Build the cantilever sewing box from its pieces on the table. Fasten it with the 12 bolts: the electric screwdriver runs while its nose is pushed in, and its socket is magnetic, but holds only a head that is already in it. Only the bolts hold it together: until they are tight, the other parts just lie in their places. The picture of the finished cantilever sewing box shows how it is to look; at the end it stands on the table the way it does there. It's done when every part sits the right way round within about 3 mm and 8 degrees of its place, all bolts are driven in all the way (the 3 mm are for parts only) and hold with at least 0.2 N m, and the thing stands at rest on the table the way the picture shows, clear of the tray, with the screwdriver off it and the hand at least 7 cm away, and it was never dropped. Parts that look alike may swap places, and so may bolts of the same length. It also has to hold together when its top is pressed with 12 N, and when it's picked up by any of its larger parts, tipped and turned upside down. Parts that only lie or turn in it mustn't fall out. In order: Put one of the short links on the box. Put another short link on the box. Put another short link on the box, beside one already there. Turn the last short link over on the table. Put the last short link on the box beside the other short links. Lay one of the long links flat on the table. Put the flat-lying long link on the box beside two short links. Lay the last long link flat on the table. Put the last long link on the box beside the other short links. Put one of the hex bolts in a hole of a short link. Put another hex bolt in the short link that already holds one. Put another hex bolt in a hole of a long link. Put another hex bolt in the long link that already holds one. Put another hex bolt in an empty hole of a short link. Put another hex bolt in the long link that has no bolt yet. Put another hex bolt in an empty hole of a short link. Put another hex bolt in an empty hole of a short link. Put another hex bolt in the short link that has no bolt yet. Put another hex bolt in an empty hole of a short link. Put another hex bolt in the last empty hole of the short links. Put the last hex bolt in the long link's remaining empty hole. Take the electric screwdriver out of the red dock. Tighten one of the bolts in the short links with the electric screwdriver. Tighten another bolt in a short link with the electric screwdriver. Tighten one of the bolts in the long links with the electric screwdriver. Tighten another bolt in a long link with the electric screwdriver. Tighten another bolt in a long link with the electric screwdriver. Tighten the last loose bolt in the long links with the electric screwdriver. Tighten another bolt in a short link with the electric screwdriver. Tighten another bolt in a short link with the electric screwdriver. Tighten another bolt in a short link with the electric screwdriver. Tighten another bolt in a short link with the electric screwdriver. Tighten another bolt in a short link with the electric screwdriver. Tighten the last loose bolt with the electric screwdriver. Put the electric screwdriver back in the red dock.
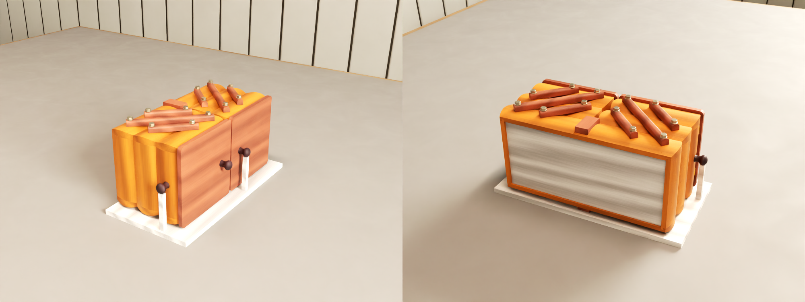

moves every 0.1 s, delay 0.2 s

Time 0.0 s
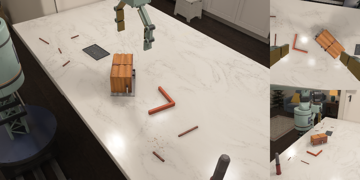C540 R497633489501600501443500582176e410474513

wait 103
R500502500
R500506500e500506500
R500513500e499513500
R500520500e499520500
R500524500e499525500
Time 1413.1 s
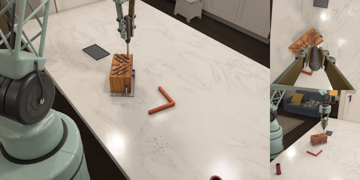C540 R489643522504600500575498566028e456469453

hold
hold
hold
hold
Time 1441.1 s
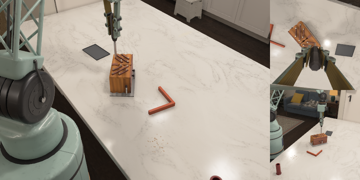C540 R475641522501600504433498574028e449466449

hold
hold
hold
hold
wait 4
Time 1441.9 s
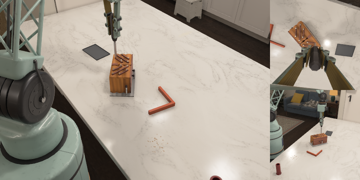C540 R474641522501600504433498574028e449465449

hold
hold
hold
hold
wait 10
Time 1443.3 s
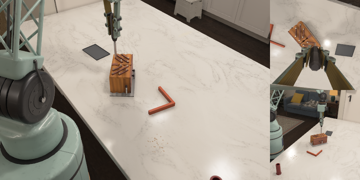C540 R475641522501600504433498574028e449465449

hold
hold
hold
hold
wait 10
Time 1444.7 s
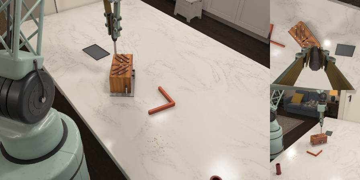C540 R475641522501600504433498574028e449465449

hold
hold
hold
hold
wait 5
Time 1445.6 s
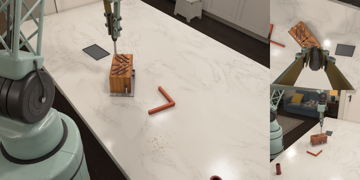C540 R475641522501600504433498574028e449465449

hold
hold
hold
hold
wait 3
